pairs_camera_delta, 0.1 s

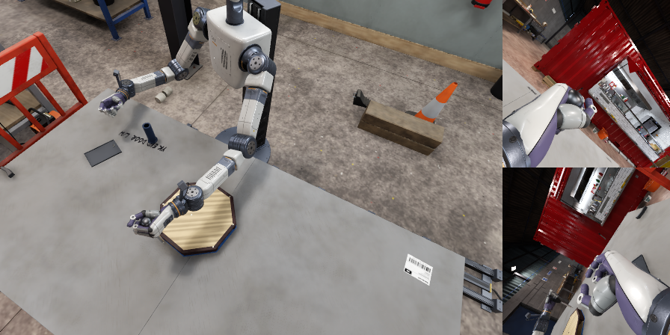R -623 -257 1148, 54 59 -60, -84 43 -33, 6, tips 18 32 106, 18 62 108, 6 43 74, -10 40 66, -21 39 59. L -390 176 802, -99 -1 -12, -7 -75 65, 0, tips 36 -63 102, 20 -36 71, 6 -34 70, -9 -30 66, -21 -29 65. Base. Camera 1048, 5 -54 -84

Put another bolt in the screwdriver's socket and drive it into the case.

R: position x=+0 y=-1 z=+0 rotation rx=-0.1 ry=+0.0 rz=+0.0 grip=-1 thumb thumb_x=+0 thumb_y=+0 thumb_z=+0 index index_x=+0 index_y=+0 index_z=+0 middle middle_x=+0 middle_y=+0 middle_z=+0 ring ring_x=+0 ring_y=+0 ring_z=+0 little little_x=+0 little_y=+0 little_z=+0 | L: position x=-1 y=+11 z=+10 rotation rx=+0.0 ry=-0.2 rz=-0.9 thumb thumb_x=-1 thumb_y=-2 thumb_z=-1 index index_x=+1 index_y=-8 index_z=-16 middle middle_x=+0 middle_y=-11 middle_z=-15 ring ring_x=-2 ring_y=-12 ring_z=-10 little little_x=-1 little_y=-12 little_z=-19 | base forward=+0 left=+0 turn_left=+0.0
